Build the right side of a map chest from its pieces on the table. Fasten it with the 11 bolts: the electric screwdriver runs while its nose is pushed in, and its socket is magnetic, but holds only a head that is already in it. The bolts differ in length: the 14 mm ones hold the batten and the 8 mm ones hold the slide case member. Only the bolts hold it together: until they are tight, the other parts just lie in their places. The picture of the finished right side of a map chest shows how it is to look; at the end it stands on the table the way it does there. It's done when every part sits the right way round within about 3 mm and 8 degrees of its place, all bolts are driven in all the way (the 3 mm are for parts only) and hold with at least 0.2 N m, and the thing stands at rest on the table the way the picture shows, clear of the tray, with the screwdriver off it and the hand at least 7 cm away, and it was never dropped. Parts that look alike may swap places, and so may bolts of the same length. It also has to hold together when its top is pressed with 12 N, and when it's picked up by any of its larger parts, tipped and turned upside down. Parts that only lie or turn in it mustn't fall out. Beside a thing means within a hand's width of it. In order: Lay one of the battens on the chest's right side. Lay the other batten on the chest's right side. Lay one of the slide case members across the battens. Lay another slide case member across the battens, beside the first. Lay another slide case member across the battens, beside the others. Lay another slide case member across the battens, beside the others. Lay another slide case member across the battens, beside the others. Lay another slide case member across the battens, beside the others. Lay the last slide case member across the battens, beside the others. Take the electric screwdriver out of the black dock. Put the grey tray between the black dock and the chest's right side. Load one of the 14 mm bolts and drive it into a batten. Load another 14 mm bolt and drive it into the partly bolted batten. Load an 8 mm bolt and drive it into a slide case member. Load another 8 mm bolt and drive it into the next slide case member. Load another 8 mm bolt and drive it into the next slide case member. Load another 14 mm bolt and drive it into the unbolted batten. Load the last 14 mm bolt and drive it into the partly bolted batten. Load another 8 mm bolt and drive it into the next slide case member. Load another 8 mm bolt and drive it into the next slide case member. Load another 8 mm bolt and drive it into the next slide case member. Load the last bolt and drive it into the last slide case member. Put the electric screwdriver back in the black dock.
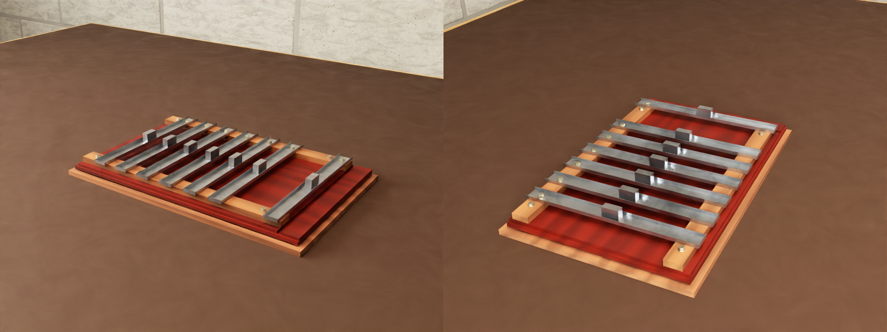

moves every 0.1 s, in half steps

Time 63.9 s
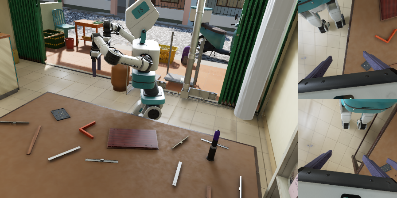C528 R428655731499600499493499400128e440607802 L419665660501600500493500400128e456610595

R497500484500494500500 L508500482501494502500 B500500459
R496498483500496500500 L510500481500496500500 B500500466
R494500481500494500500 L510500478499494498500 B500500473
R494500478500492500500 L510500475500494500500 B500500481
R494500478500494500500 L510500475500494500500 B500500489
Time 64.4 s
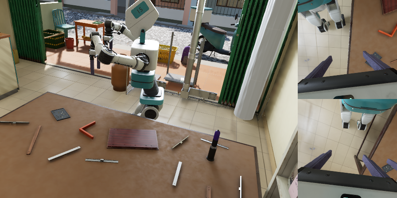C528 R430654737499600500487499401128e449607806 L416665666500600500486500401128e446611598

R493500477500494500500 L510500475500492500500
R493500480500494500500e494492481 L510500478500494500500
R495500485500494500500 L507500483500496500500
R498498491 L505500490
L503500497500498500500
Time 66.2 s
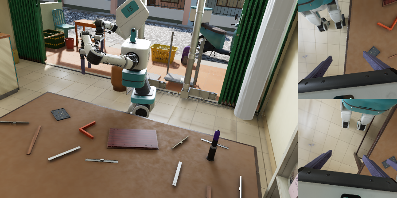C528 R408654737499600500489500401128e428606806 L396665666500600501489501401128e425613598

L500500503 B560499495
B556499495
B549500495
B539500496
R505498496 L503500495 B527500498
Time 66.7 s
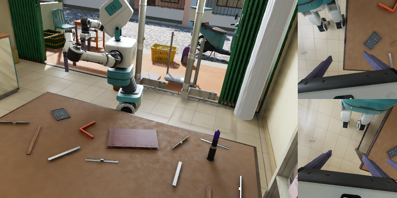C528 R379655742499600500487500401128e401606811 L366665672500600501487501401128e395613603

R502498496500498500500 L505498496500498500500 B512500499
R502498496 L505498496
L505498496
R502500499 L503500497
hold
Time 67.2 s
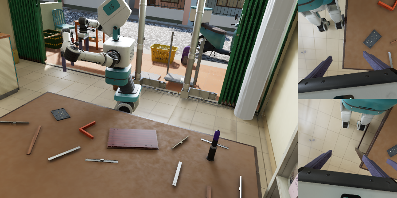C528 R377654742499600500488500401128e398606811 L364665671500600501487501401128e392613603

hold
hold
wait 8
L500500500500500500497
L498506486500482500500
L497512466497460500494
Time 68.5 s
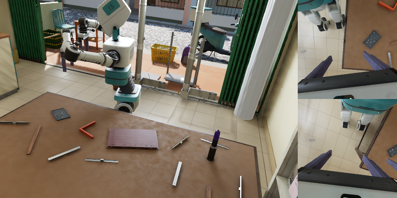C528 R376654742499600500488500401128e398606811 L363665670500600501493501400128e393613602

L494518450496442498500
L491520444494434500497
L490520440494430502500
L492520438494430502496e532510472
L492522438494430502500
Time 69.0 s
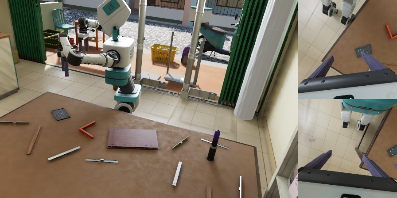C528 R376654742499600500488500401128e398606811 L361670657500600497546497411115e400617595

L493522440495430504497
L490520440495430504500
L489520438494430502496
L490520440493428504500
L490522440492430507497e525510483
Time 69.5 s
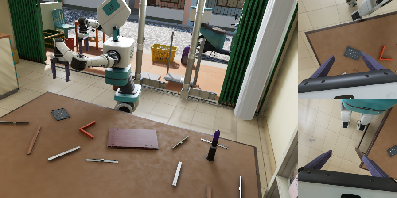C528 R376654742499600500488500401128e398606811 L358677638502600492594496467108e407622589

L492522438494430508500
L492520438494430508497
L493520440492430507500
L491520441494430508496
L490520440492430509500
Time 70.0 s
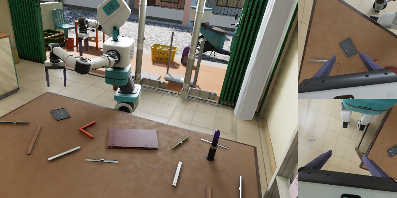C528 R376654742499600500488500401128e398606811 L356682621502599487594502533098e413626585

L489522438492432509497
L490522440494432511500
L490522440492430512497
L490522440492430512500
L492522438492432512496
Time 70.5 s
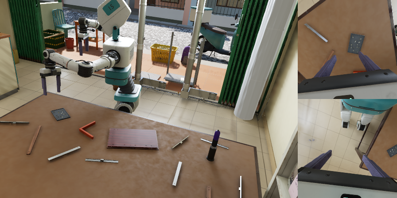C528 R377654742499600500488500401128e398606811 L353689604503598482553514584092e418630583

L492522438492432512500
L490520437492432515497e510500496
L490518440492432515500
L490518440492432515496
L491520441490432516500
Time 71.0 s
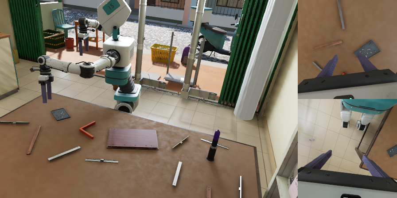C528 R377654742499600500488500401128e398605811 L351694587504597477488523597081e420631582

L491520441492432518497
L493520440492432518500
L493520440492432518497
L492520438490432519500
L490520437490432519496
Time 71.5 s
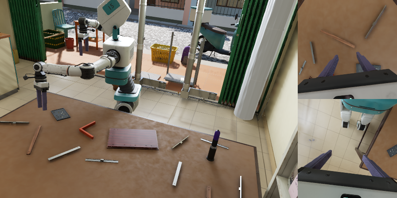C528 R376654742499600500488500401128e398605811 L349700570505596472428522566075e420632582

L490520437490432519500
L489520438491434521497
L487518442491436521500
L490518445491436521500e484496506
Re502504499 L492516451490444519500
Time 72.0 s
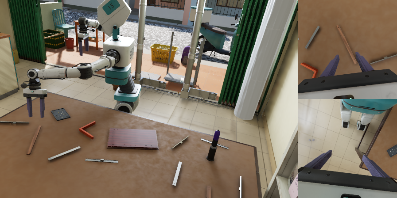C528 R376654742499600500488500401128e398605811 L346705554506595468401509508068e416633583

L493514458492452518500e487498506
Re500504497 L496510471496470511500
L496500490498490504503e494494502
L500500497
L497498500498500501500
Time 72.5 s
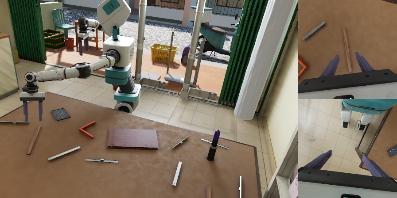C528 R376654742499600500488500401128e398605811 L345707548506594466401501484068e414633584

hold
L500500500500500500495
hold
hold
L500500500500500500505
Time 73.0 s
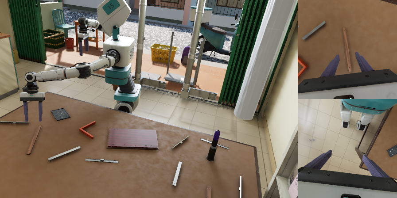C528 R376654742499600500488500401128e398605811 L345707548506594466401500484066e414633584

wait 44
L500500500500500500464
L501514502
L501530502
L501546502
L503554500
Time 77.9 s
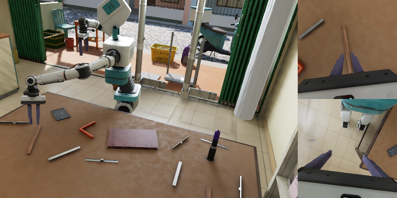C528 R376654742499600500488500401128e398605811 L345715548506594466401501483030e413634584

L504556499
L504556499
L502554499
L500550500
L500540500
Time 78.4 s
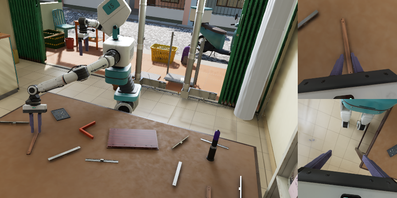C528 R376654742499600500488500401128e398605811 L346730548506594466401501484030e410638586

L500532500
L500520500
hold
hold
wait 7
L500500500500500500470
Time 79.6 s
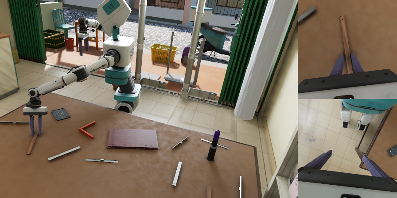C528 R376654742499600500488500401128e398605811 L346733548506594466401500484030e409640587

hold
hold
hold
hold
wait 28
R500502500500504500496 L500498500
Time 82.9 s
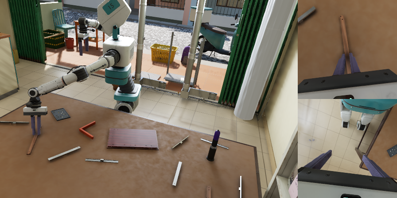C528 R376654742499600500488500401128e398605811 L346733548506594466401500484018e409639587

R495508497493522501500 L499482498
R489514496484544500492 L499462498
R485520497480558499500 L501444502
R482522494478564496495 L504434510503500500500
R482522492475566493500 L503436537511502498500
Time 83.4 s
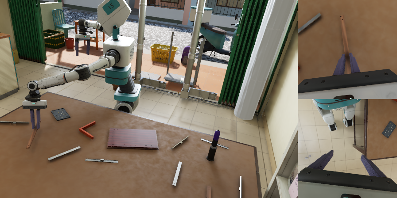C528 R373659740498599484443485419115e401609818 L346720550506595468401500484018e413636584

R483520493475566493495e523518538 L501440565521506497500
R483520496475564490500 L501448587527510498500
R482518494474564485495 L502454599530510498500
R481520493473564481500 L501456605530510498500
R482520492473562478495 L501454605531510499500
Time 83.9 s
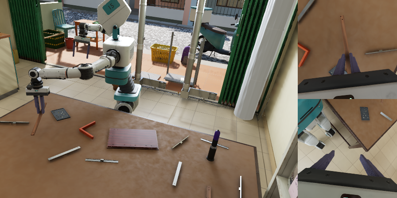C528 R368665738494593463406483472100e406616827 L346706575505600492400504494018e418634582

R483520493475560477500e521520527 L501454602533510501500e506488498
R483518493473560475496 L501454602533512501500
R482518494472560471500 L503452604533512501500
R483520496472558468495 L504452605533510501500
R483518496471556467500 L502454606532510504500
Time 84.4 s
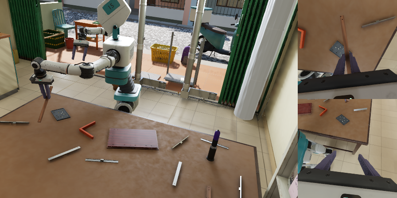C528 R364670736491583444405510529091e412622834 L347693603504598521400503505018e419632582

R483518496471554464495 L501458608534512505500
R483518496470552462500 L502462609534512505500
R482518494472550461495 L502466609534510505500
R482518494472548458500e516520512 L501470611535510507500
R483518496470546457496 L499474612535510507500e496498501
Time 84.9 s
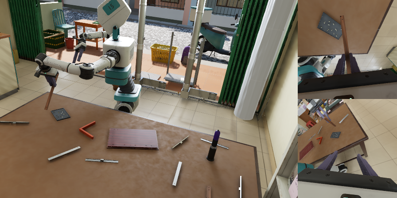C528 R359675735489568428440554560077e417630839 L348683633502587549401494515018e419632582

R483516496471544454500e514524509 L502476612535510507500
R485516495469542452495 L504480611535510510500e498496501
R485518495470540450500e508534506 L502486609535508510500
R482512497470538450495 L501484611536508511500e490498504
R482518497470534447500e504538502 L502492612536508511500
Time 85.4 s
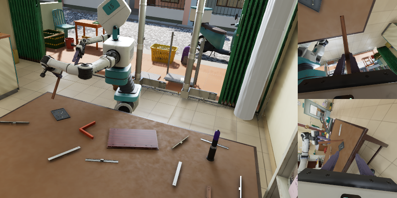C528 R354679734487550415498586551067e419637841 L349678663501567574404479520018e417633583

R482514497470532447495 L502494612535506512500e482502507
R485518497468530445500 L504502611535506512500
R483512496467526444495 L501500608535504512500
R483516496467524441500 L501504608535504512500
R482516497469522442496 L500500606534504515500
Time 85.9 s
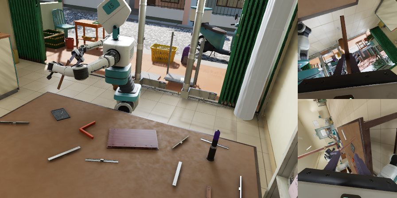C528 R350683733486532406550584521057e419646839 L350678691500543590408464517018e409636586

R483516499469518442500 L500500601533502514500
R485514497469514442497 L501500592530500513500
R486512499474512451500 L499502575525500510500
R490510501480508462500 L498502555519500507500
R494506500489504478500 L498500528
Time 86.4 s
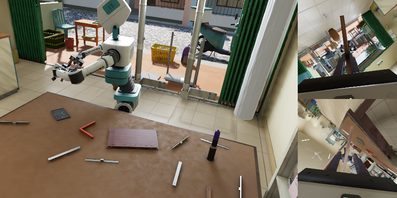C528 R345687733485513402586550493050e417655836 L350677714499518598413452508018e400647593

R497502500
R500498500500500500500 L500500500
hold
hold
hold
R500500497 B500500503
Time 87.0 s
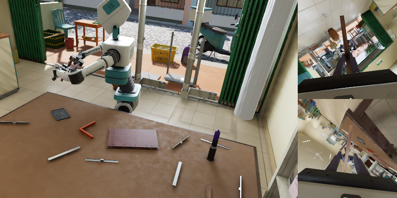C528 R345687733485513402587549493050e417655836 L350677714498518598413451508018e400648593

R499500493500498500500 L500500494 B500500508
R499500487 L499500487501496502500 B500500513
R498500483500496500500 L500500482 B500500518
R499500480500494500500 L501500480500496500500 B500500524
R496500480 L501500480500496500500 B500500529
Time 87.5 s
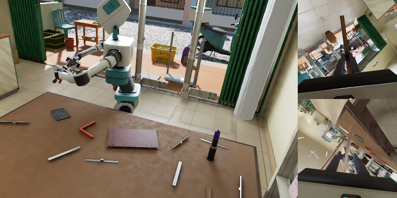C528 R344687721495512401587549502050e407656830 L350677702489518598413451499018e410647588

R499500480500496500500 L501500480500494500500 B500500534
R500500482500496500500 L503500482 B500500539
R500500479500496500500 L504500483500496500500 B500500544
R501502480500496500500 L504500483500496500500 B500500549
R503500482500494500500 L506500482502496499500 B500500553
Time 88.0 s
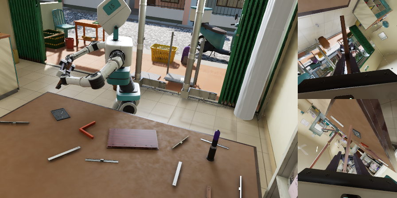C528 R345687695516512402585549520050e387656815 L355677679468518593415451481018e435646579

R501500483 L506500482502496499500 B500500557
R504500483501496502500 L505500485500496500500 B500500561
R505500485 L505500488 B500500565
R504500486500498500500 L506500489500496500500 B500500568
R504500486500496500500 L506500489 B500500571
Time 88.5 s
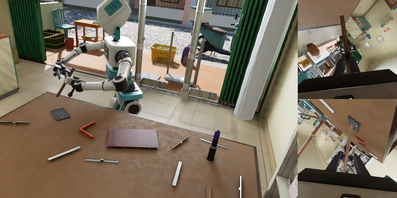C528 R353687666539513409577549540050e363657789 L367678652446518582422451460018e473645575

R505500488 L506500489500498500500 B500500574
R506500489500498500500 L505500490500498500500 B500500577
R506500492 L506500492 B500500579
R505500493500498500500 L508500493500498500500 B500500581
R505500493 L507500496 B500500582
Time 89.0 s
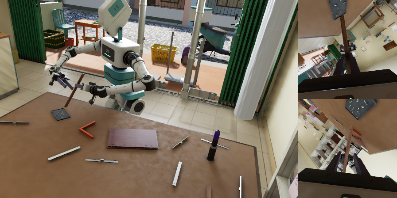C528 R377687630569513429558549565050e345657753 L395678622421518558441451436018e516644584

R506498495 L506500498500498500500 B500500584
R505498496500500500500 L503498497 B500500585
R503500497500498500500 L503498497 B500500585
L502500499 B500500584
B500500584
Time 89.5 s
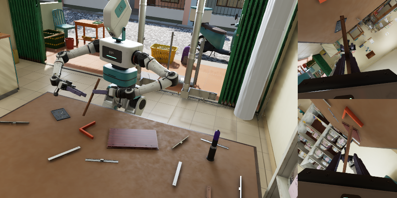C528 R406687607587512453536549579050e340657711 L425678605407518532463451421018e555644608

B500500584
B500500584
R498498501 L498500501 B500500582
R496498501500502500500 L496500501 B500500580
R493500501 L494500500 B500500578
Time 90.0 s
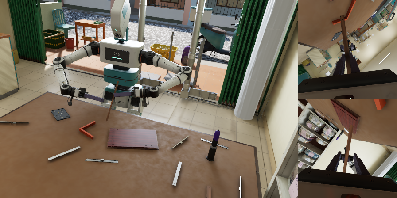C528 R445687593598512485507549587050e346657672 L464678598402518499492451413018e584644642

R493500501500502500500 L494500500 B500500576
R493500501500502500500 L492500499498502501500 B500500574
R491500502500502500500 L490500501 B500500571
R490500501500504500500 L490500498500502500500 B500500567
R487500501 L489498499500504500500 B500500564
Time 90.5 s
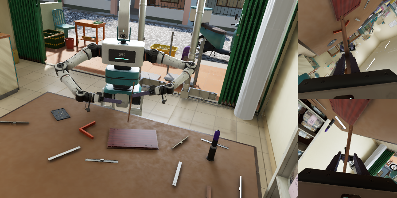C528 R476687592599512510485549586050e360657642 L493678601405518474515451414018e598645675

R486500499500502500500 L487498498500504500500e495496485 B500500560
R487500498500504500500 L487500498 B500500556
R486500499 L486500496500504500500 B500500552
R483502499500504500500 L486500496 B500500548
R483500496500504500500 L486500493500504500500 B500500543
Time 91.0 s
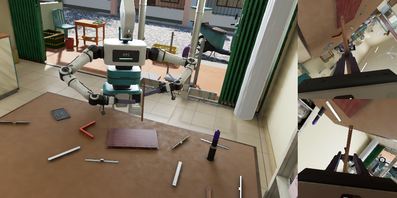C528 R496687596596513527471549582050e374657624 L512677608411518458529451418018e602645700

R483500496500504500500 L483500493500504500500 B500500538
R482500494500504500500 L483500493500504500500 B500500533
R482500494500504500500 L485500492500504500500 B500500528
R481500493500504500500 L485500492500504500500 B500500523
R482500494500504500500 L482500492500504500500 B500500517
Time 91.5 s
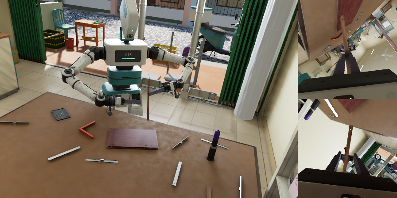C528 R504687598593513533465549580050e381656615 L519678611414518452535451420018e602646712

R481500493500506500500 L482500492500506500500 B500500512
R481500493500506500500 L484500490500506500500 B500500507
R481500493500504500500 L484500490500504500500
R483500496500504500500 L485500492500504500500
R486500496 L488500495
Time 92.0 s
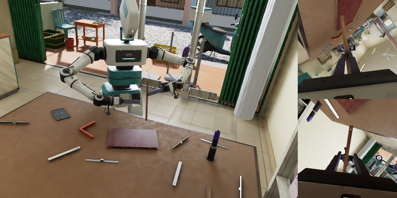C528 R501687597594513530467549581050e378655615 L516678610413518454532451419018e601647709

L492500497
hold
R500500500
hold
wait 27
R504500502500500500492
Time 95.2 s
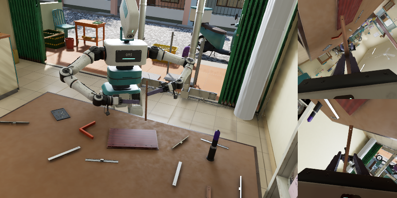C528 R501687597594513531467549581050e377655616 L516678610413518454533451419018e601647708

R517502507
R532504512
R544508514500498500492
R547510515
R542508511500500500494
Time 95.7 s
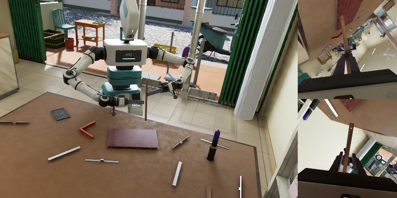C528 R511688601594512532466549580030e383658613 L516678610413518454533451419018e601647708

R533504511
R526504509
R519504507
R511502504
hold
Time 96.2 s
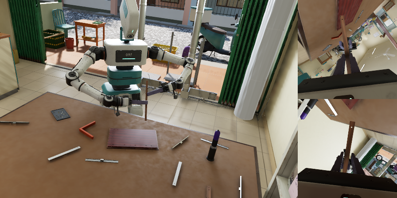C528 R517689602594512531467549580031e388659612 L516678610413518454533451419018e601647708

hold
R500500500500500500492
hold
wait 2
R500500500500500500492
R500500500500500500492
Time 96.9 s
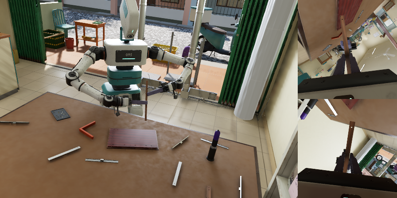C528 R517689602594512531467549581018e388659612 L516678610413518454532451419018e601647708

R500500500500500500492
hold
hold
R500500500500500500492
hold
hold
hold
hold
L500500500500500500518
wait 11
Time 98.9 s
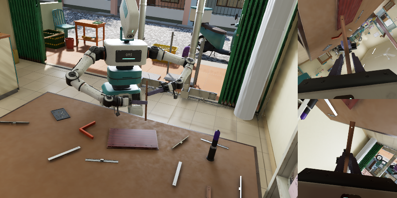C528 R517689602594513531467549581018e388659612 L516678610413518454532451419036e601647708

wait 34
R497500500 L505498503
R492498497 L522496510
R485498495 L541492520
R477496491498500501500 L556490531
R475496490490498504500 L559490534496502493500
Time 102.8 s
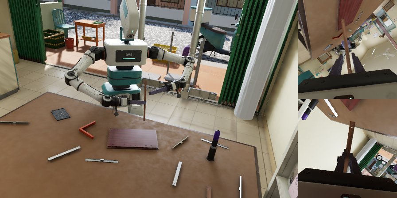C528 R513689601594513531467549580018e386658613 L524676614413518454533451419036e603645715

R484494488465492509500 L547502536487506476500
R491494484444488514500 L533514535480510459500
R496494483437484515500 L520522533476514452500
R496494483437480515500 L514524528477518449500
R496496483438476517500 L511526525478522447500
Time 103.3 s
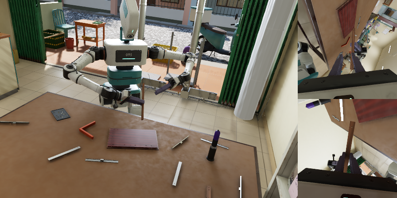C528 R511687597587539530451575544018e386645609 L533680623419541458502430428036e603639724

R496498483439474518500 L510526523478524447500
R496502483439470518500 L509526526479526449500
R496508483442466519500 L512524526481530450500
R494514481446464520500 L514524528482534452500
R491522481449462521500e543456492 L512524526484536451500
